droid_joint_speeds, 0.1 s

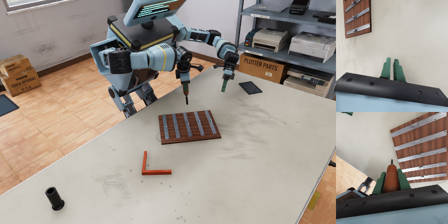R joints 139 28 -105 108 115 -69 30, 438 -49 192, -11 22 -97, 68 -70 -24, 31. L joints 83 63 -64 106 97 -59 62, 501 248 54, 14 -57 -81, -46 69 -56, 9. Torso joints 372. Base. Camera 1162 -928 851, -57 58 -59, 74 67 -5

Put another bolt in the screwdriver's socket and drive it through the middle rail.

[0.15, 0.32, -0.19, 0.34, -0.06, -0.11, 0.78, 1.00, 0.07, -0.07, 0.06, -0.29, -0.04, -0.35, -1.54, 0.94, 0.000, 0.000, 0.000, 0.00]
